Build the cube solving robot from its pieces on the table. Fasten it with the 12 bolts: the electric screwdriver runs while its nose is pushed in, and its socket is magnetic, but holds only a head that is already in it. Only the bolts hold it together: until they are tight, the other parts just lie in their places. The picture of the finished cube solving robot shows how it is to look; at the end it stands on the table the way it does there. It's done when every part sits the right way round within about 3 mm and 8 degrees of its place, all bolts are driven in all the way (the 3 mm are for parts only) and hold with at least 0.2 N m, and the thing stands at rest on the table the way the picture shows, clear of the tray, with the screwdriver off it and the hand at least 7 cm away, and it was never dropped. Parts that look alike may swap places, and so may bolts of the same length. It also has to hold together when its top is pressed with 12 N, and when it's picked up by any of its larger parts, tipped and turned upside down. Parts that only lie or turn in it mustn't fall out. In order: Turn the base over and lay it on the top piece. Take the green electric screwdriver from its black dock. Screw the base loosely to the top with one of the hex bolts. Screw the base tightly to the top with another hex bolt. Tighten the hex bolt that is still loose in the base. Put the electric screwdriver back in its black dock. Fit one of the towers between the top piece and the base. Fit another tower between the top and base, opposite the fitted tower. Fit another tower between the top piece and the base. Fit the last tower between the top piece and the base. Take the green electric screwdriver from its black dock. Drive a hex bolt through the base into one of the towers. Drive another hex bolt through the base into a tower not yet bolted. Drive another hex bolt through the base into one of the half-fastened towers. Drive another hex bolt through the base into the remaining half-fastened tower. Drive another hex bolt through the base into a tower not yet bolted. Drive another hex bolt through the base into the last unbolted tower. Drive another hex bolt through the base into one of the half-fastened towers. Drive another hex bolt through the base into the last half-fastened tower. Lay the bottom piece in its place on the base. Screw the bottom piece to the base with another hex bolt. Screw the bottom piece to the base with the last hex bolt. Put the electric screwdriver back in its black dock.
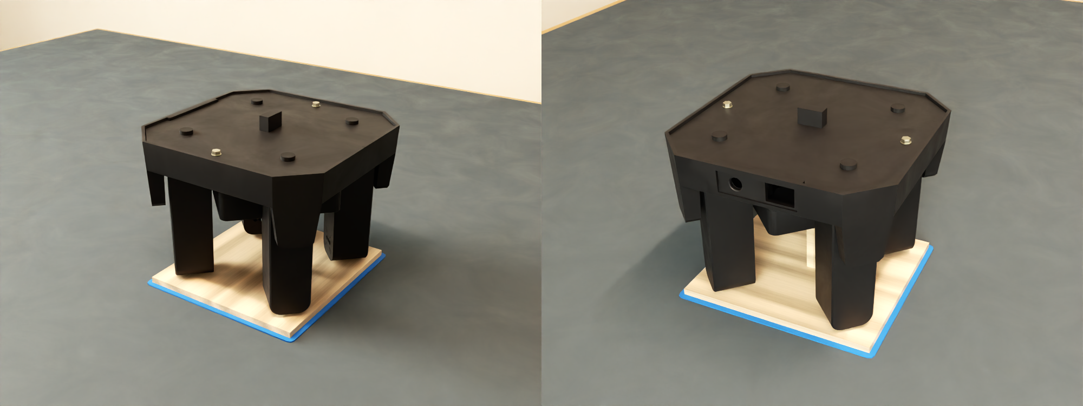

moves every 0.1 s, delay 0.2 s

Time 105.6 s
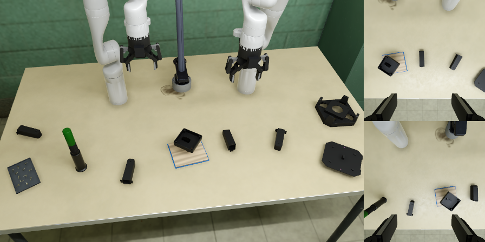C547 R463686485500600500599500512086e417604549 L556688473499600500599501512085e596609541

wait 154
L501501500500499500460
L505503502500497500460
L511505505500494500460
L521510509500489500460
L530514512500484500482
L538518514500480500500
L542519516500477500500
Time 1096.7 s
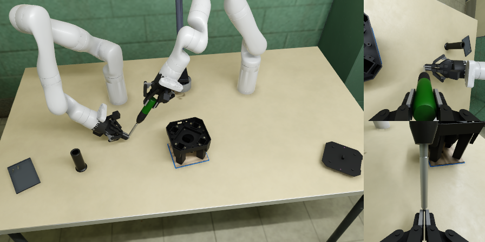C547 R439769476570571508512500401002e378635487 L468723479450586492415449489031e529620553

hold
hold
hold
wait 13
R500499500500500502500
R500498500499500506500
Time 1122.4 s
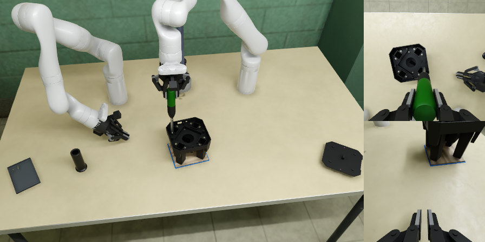C547 R439768476568573508512500401010e380633487 L490699466499600498401499488031e521629539

hold
hold
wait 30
L499502501
L498501501
L498501502
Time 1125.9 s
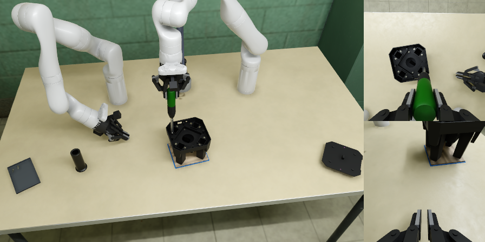C547 R439768476568573508512500401010e380633487 L490699466499600498401498488031e522629539

hold
L499499501
hold
L499499501
hold
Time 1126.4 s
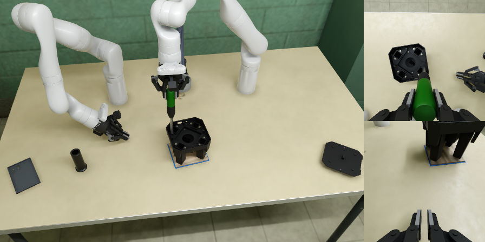C547 R439768476568573508512500401010e380634487 L490700466499600498401499488031e521629540

hold
L499498501
L499499501
L498499501
hold
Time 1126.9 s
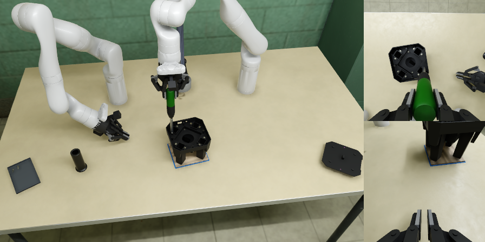C547 R439768476568573508512500401010e380633487 L490700467499600498401499488031e521629540

hold
L500500500501500502500
L502500499
L502500499
L502500499
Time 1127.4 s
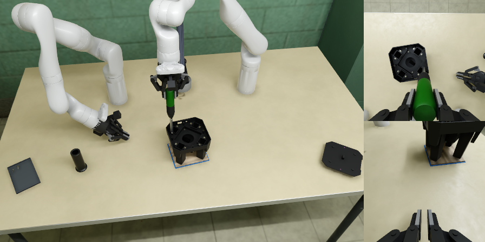C547 R439768476568573508512500401010e380633487 L489700467500600497401500488031e521629540

L502500499
hold
hold
hold
hold
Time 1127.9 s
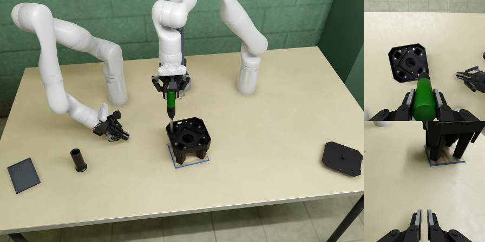C547 R439768476568573508512500401010e380633487 L490700466498600498401498488031e521629540

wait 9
L500500500
L499501500
L499501500
hold
L500500500
hold
hold
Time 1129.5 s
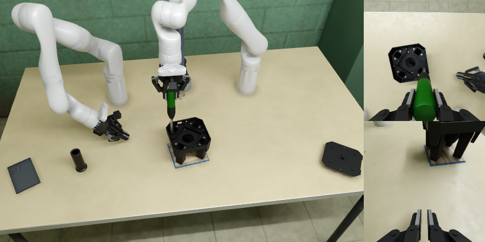C547 R439768476568573508512500401010e380633487 L490701466499600498401499488031e521629540

hold
hold
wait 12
L500500501
L499500501
L499500502
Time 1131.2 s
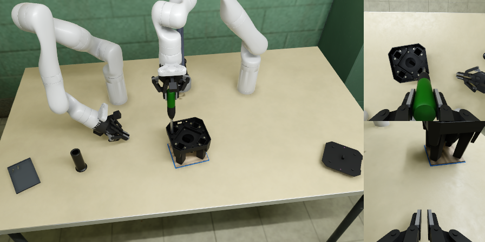C547 R439768476568573508512500401010e380633487 L490701466499600498401499488031e521629540

hold
L499500501
hold
L500500499
hold
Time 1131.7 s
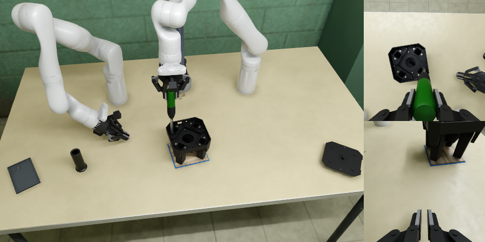C547 R439768476568573508512500401010e380634487 L490701467499600497401499488031e521629540

L501500499
hold
hold
hold
hold
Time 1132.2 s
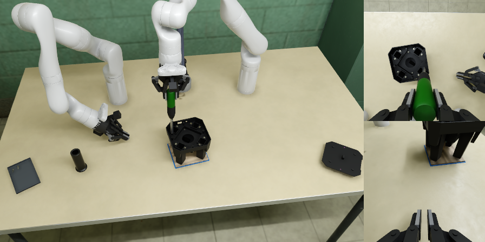C547 R439768476568573508512500401010e380633487 L490701466499600498401499488031e521629540

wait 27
L500501500
L500502500
L500504500
L499505500
L499505500
hold
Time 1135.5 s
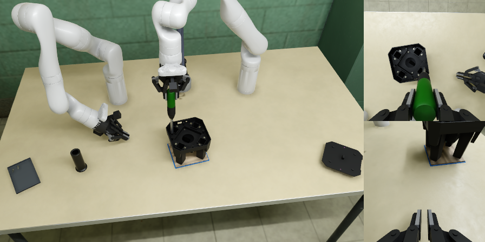C547 R439768476568573508512500401010e380633487 L490701466499600498401498488031e521629540

hold
hold
L500505500
hold
hold
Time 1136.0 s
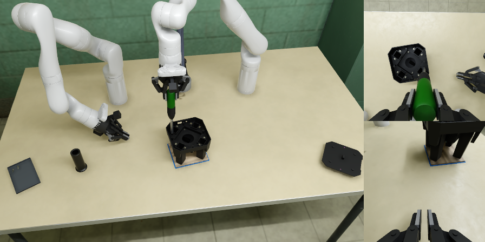C547 R439768476568573508512500401010e380633487 L490701466499600498401499488031e521629540

L499504500
hold
hold
hold
hold
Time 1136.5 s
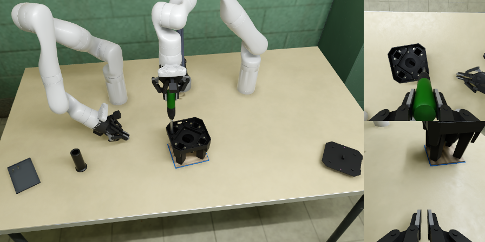C547 R439768476568573508512500401010e380633487 L490702466499600498401498488031e521629540

hold
L499502500
L499501500
L499500500
L500500500
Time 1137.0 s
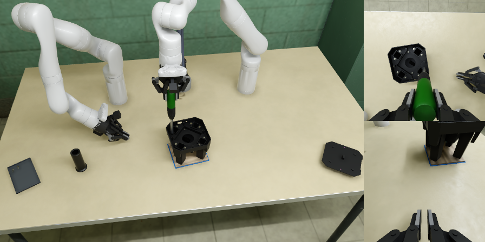C547 R439768476568573508512500401010e380633487 L490702466499600498401498488031e521629540

hold
hold
hold
hold
hold
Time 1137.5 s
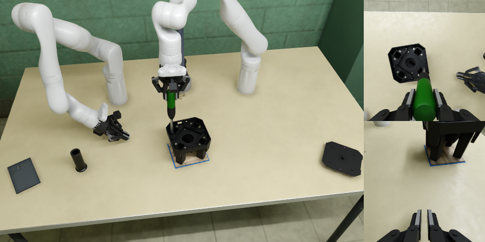C547 R439768476568573508512500401010e380633487 L490701466499600498401498488031e521629539

hold
hold
hold
hold
hold
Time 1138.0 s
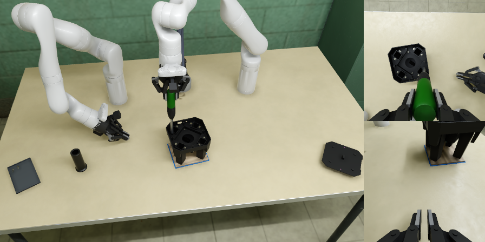C547 R439768476568573508512500401010e380633487 L490701466499600498401498488031e521629539

hold
hold
hold
hold
hold
